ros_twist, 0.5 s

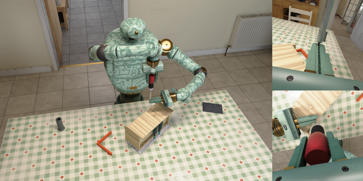R 469 47 449, 0 0 -100, 1 -100 0, 36. L 467 57 282, 0 -100 -7, -100 0 0, 1. Base. Camera 1487 -243 1318, -73 14 -67, 18 98 1

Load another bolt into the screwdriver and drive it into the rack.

right_twist: {linear: {x: 0.000, y: 0.000, z: 0.000}, angular: {x: 0.00, y: 0.00, z: 0.00}}
right_gripper: {position: 0.000}
left_twist: {linear: {x: 0.001, y: 0.001, z: 0.011}, angular: {x: 0.00, y: 0.00, z: 0.00}}
left_gripper: {position: 0.000}
cmd_vel: {linear: {x: 0.000, y: 0.000}, angular: {z: 0.000}}
